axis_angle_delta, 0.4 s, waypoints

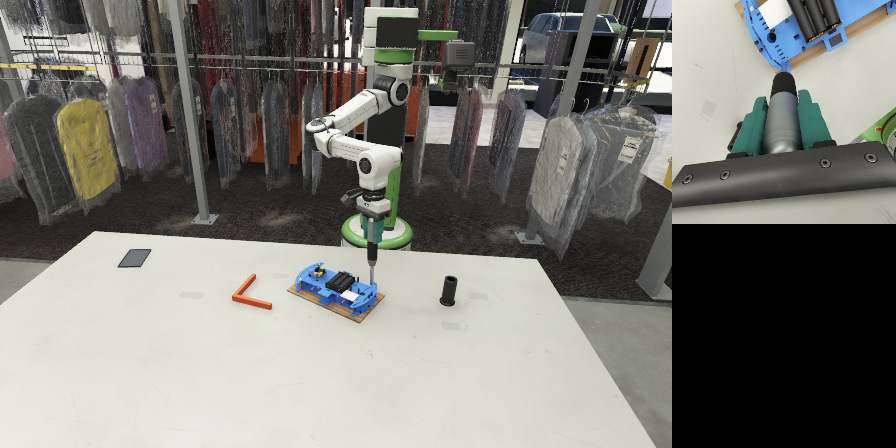R 906 -48 212, 6 5 -100, -74 -66 -8, 32. Base. Camera 1980 -78 810, -88 -7 -46, -8 100 2

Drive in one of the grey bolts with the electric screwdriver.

position: 0.3 0.3 -0.4; rotation: -0.60 0.80 -0.05 1.3; gripper: 0.0
